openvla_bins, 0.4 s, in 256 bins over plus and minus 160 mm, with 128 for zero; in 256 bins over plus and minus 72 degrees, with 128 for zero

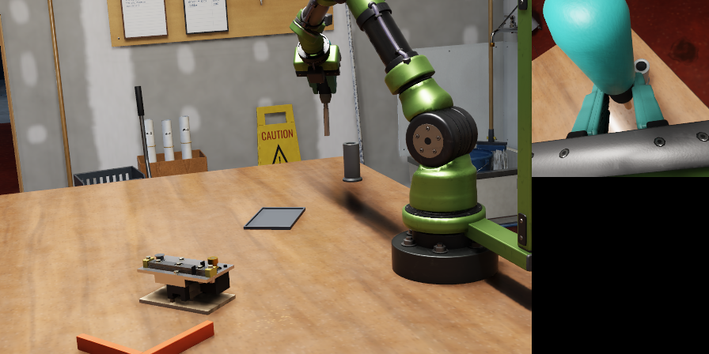R 133 -206 1864, 22 46 86, 97 0 -25, 30. Camera 455, -7 -97 -22

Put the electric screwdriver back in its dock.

164 126 178 129 139 131 0
